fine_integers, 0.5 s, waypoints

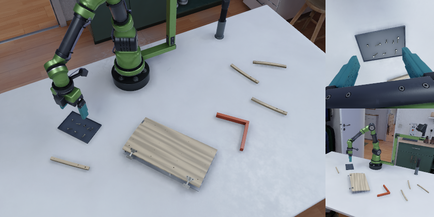R 147 -284 104, 0 0 -100, 81 58 0, 90. Camera 854 -260 967, -53 26 -81, 45 90 0
14687,-28413,10439,14345,27925,-48,8985

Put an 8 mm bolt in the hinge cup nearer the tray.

13375,-28838,9467,13938,28127,32,6191
